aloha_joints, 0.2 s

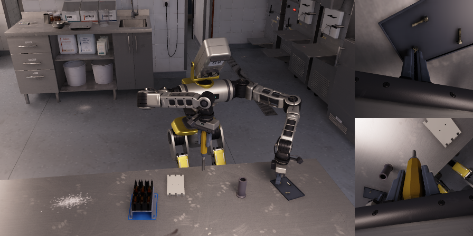R joints 118 33 -98 86 -68 100 104, 466 -155 1048, 0 0 -100, -78 -63 0, 30. L joints 89 39 -107 81 -88 72 98, 511 228 775, 0 -1 -100, 84 -54 1, 3. Torso joints 329. Base. Camera 1615 -610 1864, -84 24 -49, 28 96 0
[1.549, 0.688, -1.871, 1.412, -1.532, 1.254, 1.718, 0.03, 2.058, 0.581, -1.705, 1.501, -1.179, 1.740, 1.813, 0.27, 0.329, 0.000, 0.000, 0.000]

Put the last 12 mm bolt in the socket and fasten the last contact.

[1.564, 0.694, -1.863, 1.430, -1.527, 1.267, 1.710, 0.00, 2.049, 0.588, -1.708, 1.516, -1.187, 1.727, 1.818, 0.00, 0.329, 0.000, 0.000, 0.000]
